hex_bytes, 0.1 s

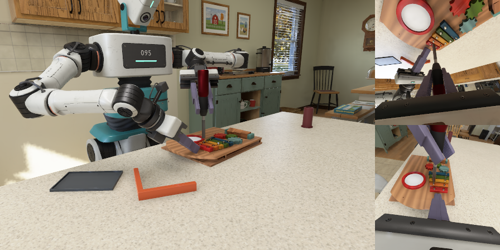R 16 243 677, 59 64 49, 64 0 -77, 0. L 48 130 713, 8 58 -81, 100 0 9, 29. Base. Camera 283, 0 25 97, 100 2 0

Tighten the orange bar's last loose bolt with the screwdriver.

800800800800800800F7A800800800800800800FFF800800800
